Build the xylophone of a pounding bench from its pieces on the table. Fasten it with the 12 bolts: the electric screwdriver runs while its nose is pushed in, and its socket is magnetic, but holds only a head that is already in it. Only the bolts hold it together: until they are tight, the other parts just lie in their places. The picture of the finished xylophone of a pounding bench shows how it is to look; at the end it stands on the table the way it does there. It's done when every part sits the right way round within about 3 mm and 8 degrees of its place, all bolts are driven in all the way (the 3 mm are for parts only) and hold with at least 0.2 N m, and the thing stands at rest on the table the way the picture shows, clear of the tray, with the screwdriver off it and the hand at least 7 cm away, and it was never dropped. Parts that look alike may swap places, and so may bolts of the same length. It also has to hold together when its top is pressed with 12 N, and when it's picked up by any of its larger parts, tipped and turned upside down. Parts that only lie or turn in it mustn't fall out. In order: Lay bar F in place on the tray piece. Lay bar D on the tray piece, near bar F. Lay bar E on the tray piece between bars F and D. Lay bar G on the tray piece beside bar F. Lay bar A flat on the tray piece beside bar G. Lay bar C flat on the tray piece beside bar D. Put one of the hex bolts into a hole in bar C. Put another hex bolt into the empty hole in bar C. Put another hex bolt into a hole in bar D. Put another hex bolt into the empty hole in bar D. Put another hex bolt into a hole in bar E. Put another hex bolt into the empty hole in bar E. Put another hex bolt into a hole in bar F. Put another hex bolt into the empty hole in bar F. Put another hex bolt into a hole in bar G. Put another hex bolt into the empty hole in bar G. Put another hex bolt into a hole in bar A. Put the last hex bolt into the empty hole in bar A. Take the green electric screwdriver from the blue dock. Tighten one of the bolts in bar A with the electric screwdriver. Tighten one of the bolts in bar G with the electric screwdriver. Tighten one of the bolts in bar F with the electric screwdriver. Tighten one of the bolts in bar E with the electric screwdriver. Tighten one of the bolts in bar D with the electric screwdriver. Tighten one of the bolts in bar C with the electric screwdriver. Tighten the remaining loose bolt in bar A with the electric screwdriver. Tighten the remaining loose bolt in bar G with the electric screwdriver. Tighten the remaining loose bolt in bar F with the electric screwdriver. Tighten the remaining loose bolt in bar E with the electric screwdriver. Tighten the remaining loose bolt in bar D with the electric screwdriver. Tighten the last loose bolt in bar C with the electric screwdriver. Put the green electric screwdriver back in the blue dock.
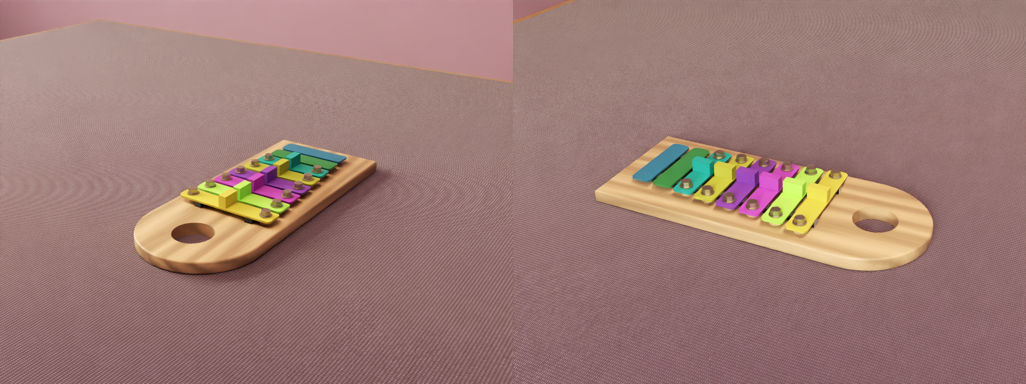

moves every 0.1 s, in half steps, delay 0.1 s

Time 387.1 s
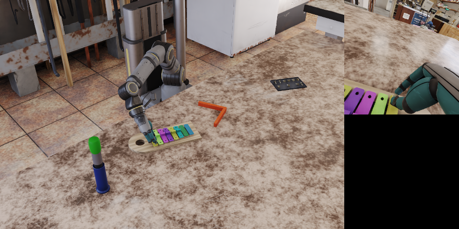C535 R476732534542591504509500400000t512530604i513547605m505536560e483685630

hold
hold
hold
hold
hold
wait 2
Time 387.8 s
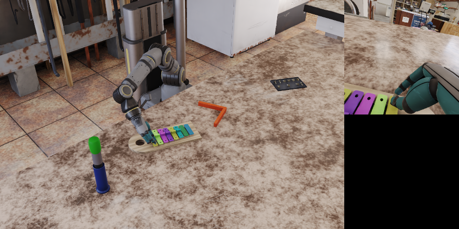C535 R475732534550586504509500400000t512530604i513547605m505536560e480687629

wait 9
R500500500
R500502500496500500500
R499504502491500499500
R501506503488500497500
R501506503489500498500
